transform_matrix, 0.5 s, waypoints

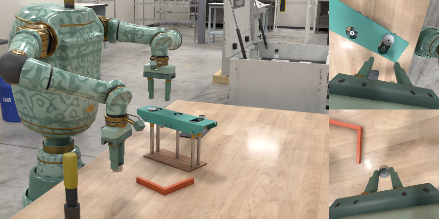R 448 -384 102, 0 0 -100, -3 -100 0, 30. L 430 24 213, 1 0 -100, -99 12 0, 56. Base. Camera 1033 -1607 635, -32 91 -26, 94 34 1
right matrix: 1.000 -0.027 -0.001 0.448 -0.027 -1.000 0.000 -0.384 -0.001 0.000 -1.000 0.102; gripper: 0.030
left matrix: -0.118 -0.993 0.005 0.430 -0.993 0.118 0.002 0.024 -0.002 -0.005 -1.000 0.213; gripper: 0.056
base: 0.000 0.000 0.000

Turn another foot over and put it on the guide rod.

right matrix: 0.948 0.319 0.000 0.475 0.319 -0.948 0.003 -0.261 0.001 -0.002 -1.000 0.169; gripper: 0.020
left matrix: -0.088 -0.996 0.001 0.441 -0.996 0.088 0.003 0.158 -0.003 0.000 -1.000 0.203
